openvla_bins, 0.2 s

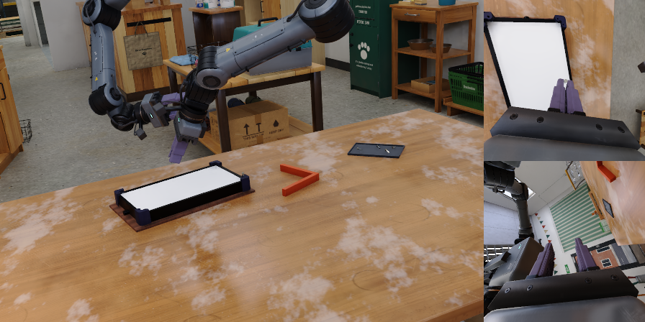R -161 -166 1622, 93 -16 -34, 34 73 59, 42. L -172 -11 1448, -37 80 48, -21 -57 79, 6. Base. Camera 583, -10 -93 -35

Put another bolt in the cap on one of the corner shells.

128 128 128 128 128 128 113 95 136 117 112 140 148 14 128 128 128
